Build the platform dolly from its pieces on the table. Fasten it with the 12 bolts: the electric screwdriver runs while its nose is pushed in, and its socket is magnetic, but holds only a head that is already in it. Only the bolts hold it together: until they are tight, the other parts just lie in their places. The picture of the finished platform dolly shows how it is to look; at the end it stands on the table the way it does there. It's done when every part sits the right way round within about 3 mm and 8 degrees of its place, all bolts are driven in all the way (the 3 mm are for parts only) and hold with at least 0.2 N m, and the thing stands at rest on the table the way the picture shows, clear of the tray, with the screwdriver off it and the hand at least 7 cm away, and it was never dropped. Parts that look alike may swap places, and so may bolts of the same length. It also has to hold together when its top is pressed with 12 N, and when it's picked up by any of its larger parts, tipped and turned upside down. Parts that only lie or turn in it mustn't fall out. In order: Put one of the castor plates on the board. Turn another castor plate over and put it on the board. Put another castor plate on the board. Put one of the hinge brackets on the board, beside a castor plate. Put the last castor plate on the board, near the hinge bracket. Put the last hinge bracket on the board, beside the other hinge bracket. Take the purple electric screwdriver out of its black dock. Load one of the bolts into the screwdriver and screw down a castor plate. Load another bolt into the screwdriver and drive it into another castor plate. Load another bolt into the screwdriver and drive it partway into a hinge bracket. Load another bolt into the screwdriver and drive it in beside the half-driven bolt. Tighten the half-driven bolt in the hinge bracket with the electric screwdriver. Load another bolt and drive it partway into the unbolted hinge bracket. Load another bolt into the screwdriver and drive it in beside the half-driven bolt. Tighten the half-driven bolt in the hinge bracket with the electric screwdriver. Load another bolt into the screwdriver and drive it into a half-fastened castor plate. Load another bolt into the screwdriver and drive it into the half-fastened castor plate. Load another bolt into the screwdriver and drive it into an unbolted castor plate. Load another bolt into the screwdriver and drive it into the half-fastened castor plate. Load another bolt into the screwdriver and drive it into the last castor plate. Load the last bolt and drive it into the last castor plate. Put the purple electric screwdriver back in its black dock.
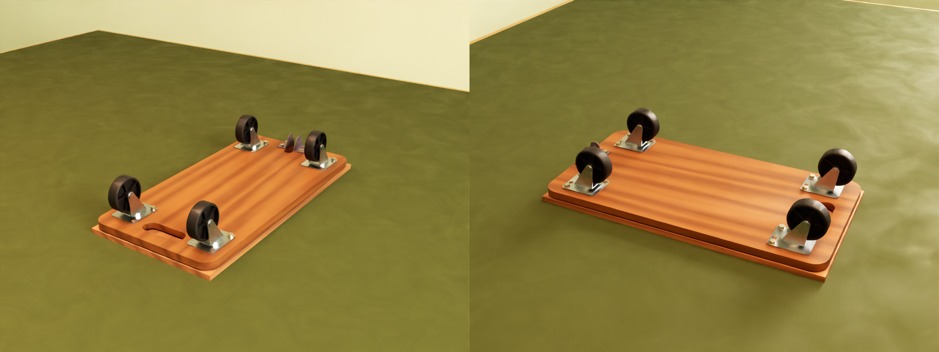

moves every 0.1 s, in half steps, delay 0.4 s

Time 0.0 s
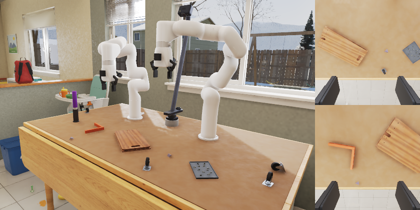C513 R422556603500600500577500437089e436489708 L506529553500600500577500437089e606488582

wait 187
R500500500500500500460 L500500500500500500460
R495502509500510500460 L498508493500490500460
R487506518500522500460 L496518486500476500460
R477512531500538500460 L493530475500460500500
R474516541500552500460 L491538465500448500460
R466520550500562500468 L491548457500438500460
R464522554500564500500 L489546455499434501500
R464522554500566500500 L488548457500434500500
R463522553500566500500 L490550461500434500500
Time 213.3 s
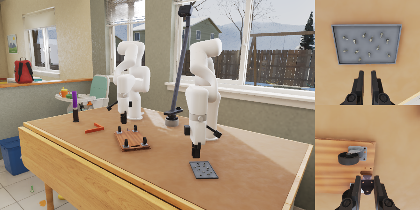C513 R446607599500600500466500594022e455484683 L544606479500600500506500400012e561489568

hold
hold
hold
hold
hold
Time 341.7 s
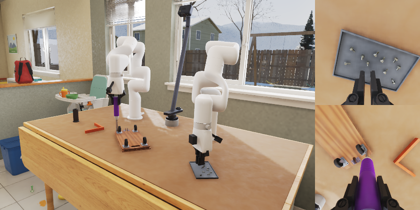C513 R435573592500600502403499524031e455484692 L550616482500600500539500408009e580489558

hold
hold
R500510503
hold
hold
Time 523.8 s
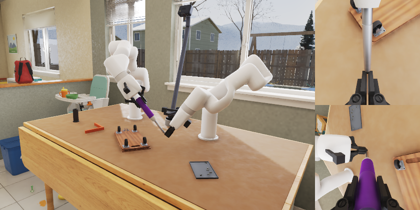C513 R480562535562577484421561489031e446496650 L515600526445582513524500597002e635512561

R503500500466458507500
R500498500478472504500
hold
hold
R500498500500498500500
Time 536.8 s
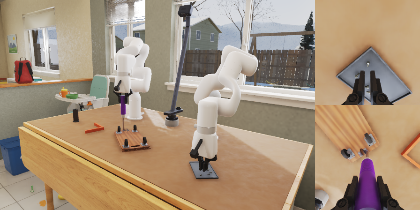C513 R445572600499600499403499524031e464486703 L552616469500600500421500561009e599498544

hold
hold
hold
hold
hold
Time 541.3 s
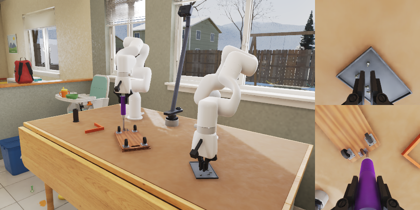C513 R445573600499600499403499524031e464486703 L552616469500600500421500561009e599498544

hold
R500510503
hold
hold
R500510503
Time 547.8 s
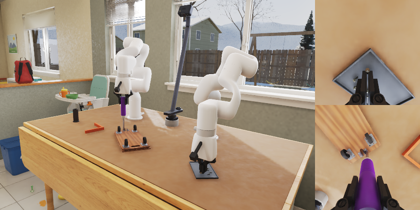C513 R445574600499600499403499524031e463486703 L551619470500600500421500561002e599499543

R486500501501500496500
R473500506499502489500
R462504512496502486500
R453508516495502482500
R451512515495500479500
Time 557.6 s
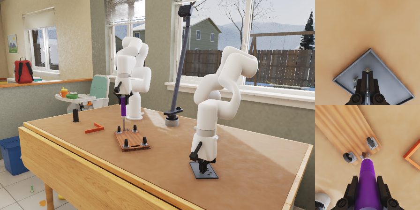C513 R446574596499600499403500525031e462485699 L551619470500600500421500561002e599499543

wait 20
R497510503 L500492500
R492504503501500499500 L500476500
R480500507500500494500 L497458497e501484523
R465504512498500487500 L496448499500502500500
R455510513496502483500 L494432497499504501500
R453514514496502483500 L486416498497508503500
R455516513496500483500 L482406499497510503500e484472550
R451516515496502480500 L476402500497510503500
R453518516496502480500 L479402497497510503500
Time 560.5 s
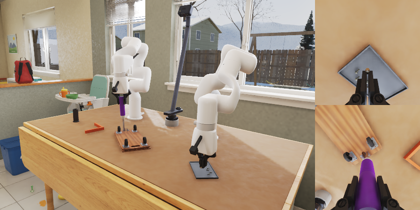C513 R441573597510599497404510525031e461485700 L551609469500600499421501562002e598495550

R454522515496500480500 L478398494497510506500
R457524515496500480500 L481398494497510506500e475486539
R462524512496500483500 L480398495499512504500
R474518508496500486500 L479396497497512503500e491494522
R487504505499500489500 L480396498496512504500e522500506
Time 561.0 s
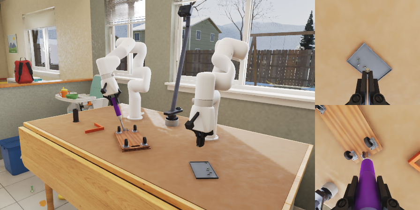C513 R429576600534594490409535524031e456484695 L546583469497600495427501569002e590487564

R497490503500500494500 L482394499497514506500
R499476499 L480398504497516506500
R493462499 L469400510495520509500
R490446502 L467408516493524510500
R494434497500500497500 L460426529492532515500
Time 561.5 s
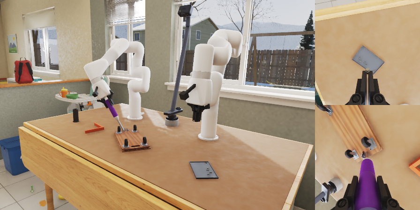C513 R423579602548587487416550522031e452484690 L540556468492599492435501576002e591486569

R508430483 L451464548491540519500
R529442462498500496500 L452490565493544523500e582524504
R551462438498500496500 L459502581493548526500
R564486426500500494500 L467518587494544524500
R570496423498498493500 L484548577497534519500
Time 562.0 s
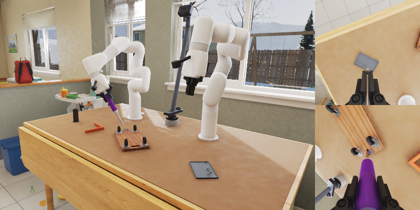C513 R421566602549586487417550522031e453484692 L531533473479597489456501590002e603489569

R570496420497500494500 L492572571499528513500e566540511
R573498420497500494500 L496580558501522511500
R575498417497500494500 L494584551501518511500
R577498418498500493500 L496590543500514508500
R578498420498500493500 L496594540502512507500e524522506
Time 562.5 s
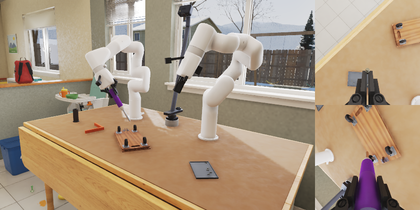C513 R436559584552584487419554521031e451484684 L522539494458590496492501600002e625499571

R574496419497502494500 L499596543502512507500
R571500419497500494500 L502594542499510507500
R574504416497500494500 L501600541500510506500
R571514421497500494500 L498596541500510506500
R563514428497500494500 L498596541500510506500e498500490
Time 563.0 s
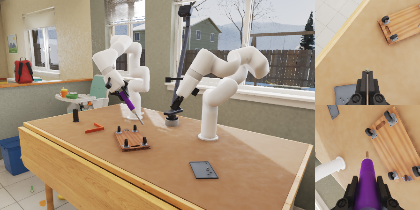C513 R457559562556581486421558521031e450487670 L521563507451587504508500600002e634507572

R547514443498502496500 L499592540500510506500
R531508460498502496500 L500594538500510506500
R519502476 L497584536500508506500
R511500485 L492560533500506503500
R507496490 L487526520499504501500
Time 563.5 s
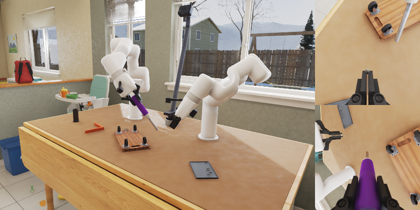C513 R475562541560579485424562520031e449493654 L520590518447584510518500598002e635509569

R505496491 L484498512
R504496493499500499500 L487486505
L494488500
L499496499
hold
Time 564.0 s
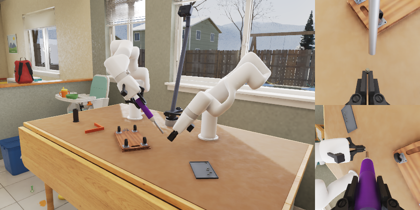C513 R480563536561578484424562520031e449495650 L518605526444582514524500597002e632508562

hold
hold
hold
hold
hold
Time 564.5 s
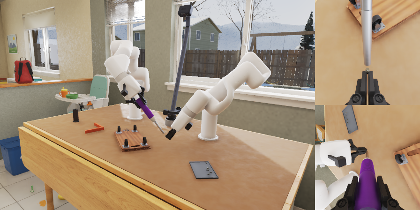C513 R480563535561578484425563520031e449496650 L517603527444582514524501597002e632508562

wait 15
L494496500
L487492502
L487488502
L493490502
L494492500
L493492499
hold
hold
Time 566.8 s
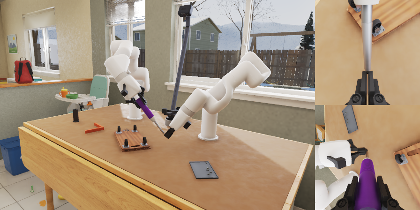C513 R480563535561578484425563519031e449496650 L515601527444582513524501597002e631507561

hold
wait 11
R504504501494494500500
R504502501487484502500
R503502503476470505500
R503502503465454509500
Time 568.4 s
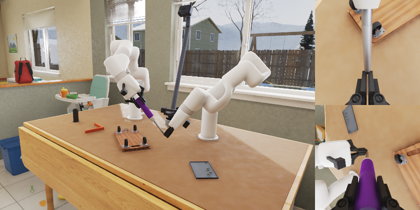C513 R480562535561578484425563520031e449495650 L514600527445582514524500597002e631507561

R503502503454442509500
R504502501448432512500
R506502500444430514500
R503500500448434512500
R499500501457444509500
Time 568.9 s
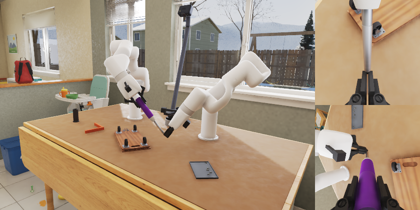C513 R480562535561577483421557477031e448495651 L514600527445582514524500597002e631507561

R500500500469460507500
R503498500483478504500
R503498500493490502500
R501500501
hold
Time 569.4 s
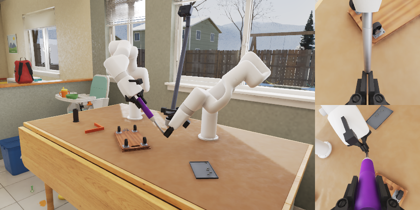C513 R480562536562577483446526420031e446495651 L514600527444582514524501597002e631507561

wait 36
L500500500500500500514
L499500501500500500506
hold
hold
L501500501
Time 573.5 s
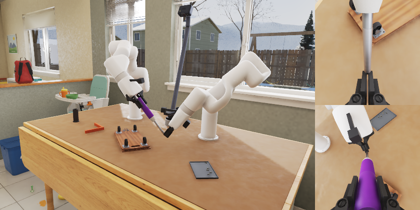C513 R480562536562577483449523417031e446495651 L514600527445582514525501597002e631507561

L508510500
L521524495
R494494503501506501500 L529534483500494500500
R489490509502512504500 L531536469501486499503
R484482518503520508500 L519522444500472494500
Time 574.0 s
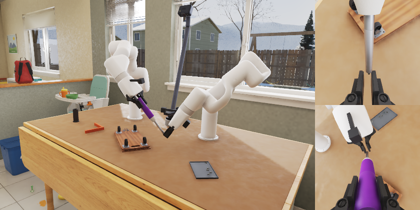C513 R481563536562577484449523417031e446495651 L515601527445582513525501597012e631507561

R483478525505526513500 L506506416498456490500
R479476529508532515500 L495492404498446490500
R475476534511536518500 L495486401499440489494
R472474534511538518500 L495484404502438489500
R472474537512538516500 L495484404502438489500
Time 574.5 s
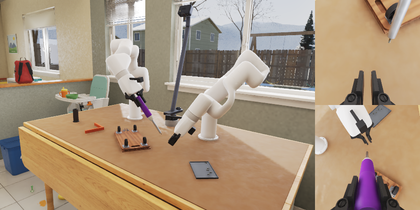C513 R478560539554581477436522426031e449491658 L520607514446584502504500600016e624502560

R471480538515538516500 L497490411505438488500
R471482541516538515500 L497492417505436488500
R470488545516536515500 L501492425505436488500
R464492548516536515500 L502490432505438491500
R464498554518536513500 L508492440507438493500
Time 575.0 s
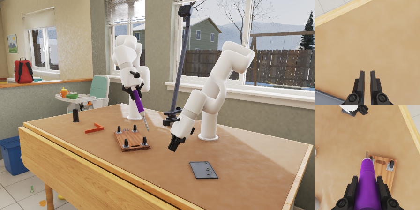C513 R470554549531591472412516456031e453486672 L519604489461590478450499587009e596490559

R460496559518536510500 L514498448508436491500
R459498563519534509500 L518502457510438492500
R457498569519534509500 L524502459511436494500
R458498570517530508500 L528502463511436497500
R457500569517526505500 L526500472513438498500
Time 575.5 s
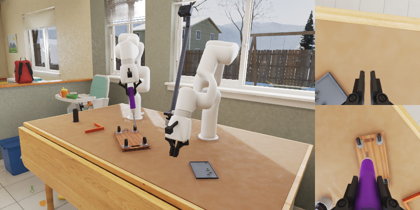C513 R461553563510598481401509490031e455484681 L520603471484594469410499544009e579489558

R457502569514520502500 L529500477513438498500
R459506569511516502500e501502544 L529500483511440499500
R461510564507512504500 L532502489511440502500
R464518554506506503500 L537504495512440505500
R472526540504504501500 L538506502510438507500
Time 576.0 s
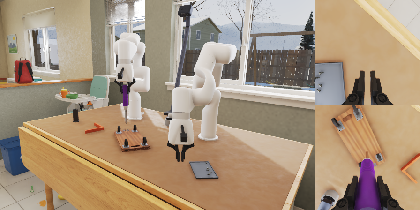C513 R450553581501600494402502517031e457484691 L527603462503597476401500486009e575492552

R481536524503504500500 L542510511510438507500
R492540512 L546512518509438508500e513498501
R493538505 L551514522507440507500
R497532500 L554518527506440508500
R500528500 L551516533506440511500
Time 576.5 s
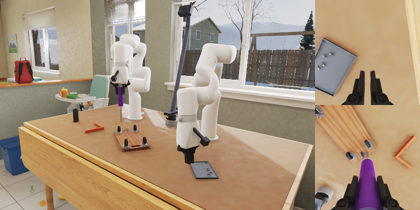C513 R442559594499600499403500524031e458485700 L537604461508599490425499434009e575493550

R499512499 L548520527505448510500
R500504500 L534528520502462507500
L518534513502476504500
L509534502
L503524500
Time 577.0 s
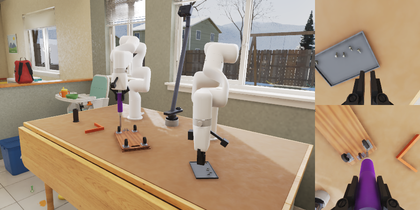C513 R441568595499600499403499525031e458485699 L551609468502600499471500404009e578491553

L500510500
hold
hold
hold
hold
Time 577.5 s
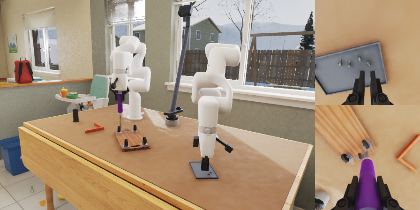C513 R441568595499600499403499525031e458485699 L553616470500600500481500402009e579493550

hold
hold
hold
hold
hold
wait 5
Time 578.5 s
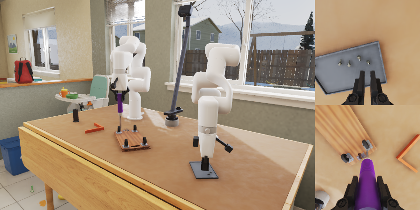C513 R441568595499600499403499525031e458485699 L553616470500600500481500402009e579493551

R499502499
R498510496
R500516497
R499512499
R499506499
R500506500
R500504500
hold
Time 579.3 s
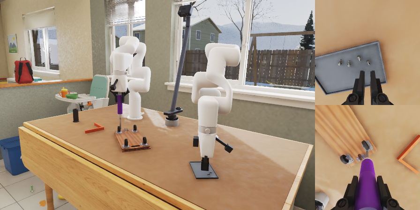C513 R441570594499600499403499525031e458484698 L553616470500600500481500402009e579493551

R500502500
hold
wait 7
R500500500
R501498499
hold
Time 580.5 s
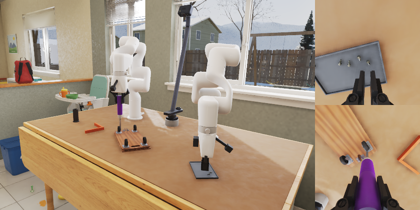C513 R440571594499600499403499525031e457484697 L553616470500600500481500402009e579493551

R501496499
R501496499
hold
R500498497
R501500499
R501500501
R500500503
R499500501
R497500500
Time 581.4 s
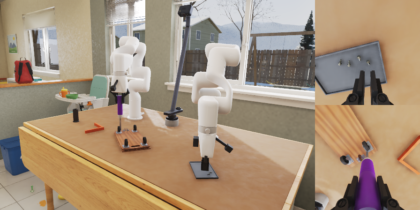C513 R441571593499600499403499525031e457484697 L553616470500600500481500402009e579493551

hold
R499500499
hold
hold
R500498500
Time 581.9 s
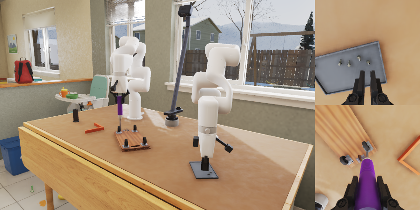C513 R441572594499600499403499525031e457484697 L553616470500600500481500402009e579493551

hold
hold
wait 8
R500502500
R501506501
R500508503
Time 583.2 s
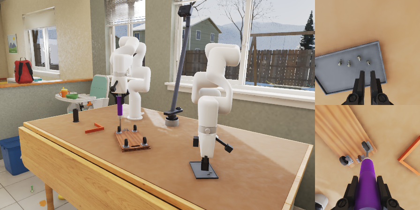C513 R441572594499600499403500525031e457484697 L553616470500600500481500402009e579493551

R500512503
hold
R500510503
hold
hold
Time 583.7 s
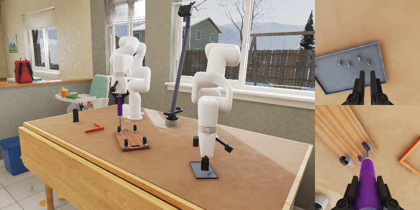C513 R441573594499600499403500525031e457484697 L553616470500600500481500402009e579493551

hold
hold
hold
Re508500500
R502510504
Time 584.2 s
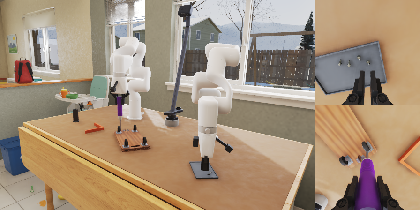C513 R441573594499600499403500525031e457484697 L553616470500600500481500402009e579493551

hold
hold
R500510503
hold
R500512503
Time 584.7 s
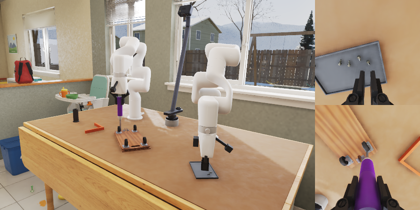C513 R441573594499600499403499525031e458484697 L553616470500600500481500402009e579493551

L501506499500496500500
L501516496500486500500
L501522496500484500500
L500518494500488500500
L501512496
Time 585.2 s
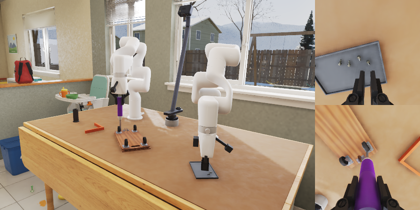C513 R441573594499600499403500525031e458484696 L553616470500600500482500402009e579493550

L500508497
R500512503 L500508500
L500506500500498500500
L500504500
L499504501
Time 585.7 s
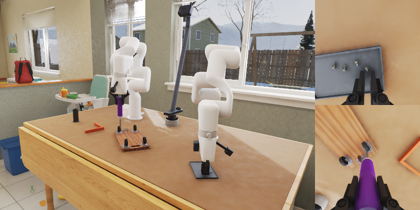C513 R441573594499600499403500525031e458484696 L553620469500600500491500400009e578495547

hold
L499502501
hold
R502512504
hold
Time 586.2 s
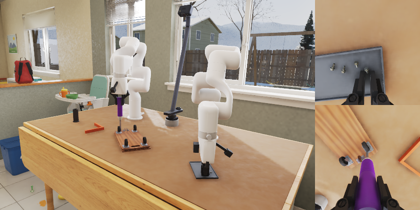C513 R441574594499600499403500525031e458484696 L553621469500600500492500400009e578495546

hold
hold
hold
R500512503
hold
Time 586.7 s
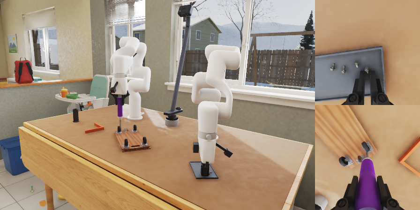C513 R441574594499600499403499524031e458484696 L553621469500600500492500400009e578495546

L500500500
L500498500
L501500501
L501502501
hold
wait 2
